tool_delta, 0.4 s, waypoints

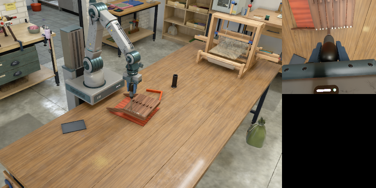R -21 862 1333, -1 100 -3, 86 -1 -51, 34. Base. Camera 1863, 2 55 83, 100 -4 0

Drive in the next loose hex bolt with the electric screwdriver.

R500501509500500500490 B500500500
